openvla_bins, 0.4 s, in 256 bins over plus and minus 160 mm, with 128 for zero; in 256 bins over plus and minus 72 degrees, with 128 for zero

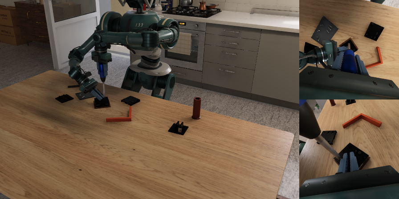R -285 -11 1694, 72 70 -2, -41 41 -81, 8. L -265 -151 1652, 0 89 45, 83 25 -50, 35. Base. Camera 1551, 0 -89 -45

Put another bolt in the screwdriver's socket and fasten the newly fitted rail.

128 128 128 128 128 128 20 128 130 129 128 128 128 0 128 128 128
